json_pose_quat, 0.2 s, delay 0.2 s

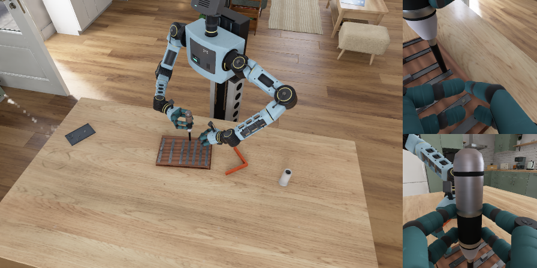R 393 185 180, -8 100 -1, 100 8 -1, 26, tips 18 -21 130, 19 20 131, -19 21 131, -19 -21 131. L 338 237 79, 7 -82 -57, -100 -8 0, 0, tips 1 -1 132, 19 -13 105, -19 -13 106, -19 13 106. Base. Camera 955 875 1166, -44 -46 -77, -72 69 -1
{"right": {"position": [0.393, 0.185, 0.180], "rotation": [0.520, -0.482, -0.521, -0.475], "gripper": 0.026, "thumb": [0.018, -0.021, 0.130], "index": [0.019, 0.020, 0.131], "middle": [-0.019, 0.021, 0.131], "ring": [-0.019, -0.021, 0.131]}, "left": {"position": [0.338, 0.237, 0.079], "rotation": [0.313, 0.651, -0.602, 0.340], "gripper": 0.000, "thumb": [0.001, -0.001, 0.132], "index": [0.019, -0.013, 0.105], "middle": [-0.019, -0.013, 0.106], "ring": [-0.019, 0.013, 0.106]}, "base": [0.000, 0.000, 0.000]}

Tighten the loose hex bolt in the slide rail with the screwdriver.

{"right": {"position": [0.394, 0.185, 0.174], "gripper": 0.011, "thumb": [0.018, 0.000, 0.121], "index": [0.019, -0.011, 0.115], "middle": [-0.019, -0.012, 0.115], "ring": [-0.020, 0.011, 0.115]}, "left": {"thumb": [0.001, -0.001, 0.131]}}
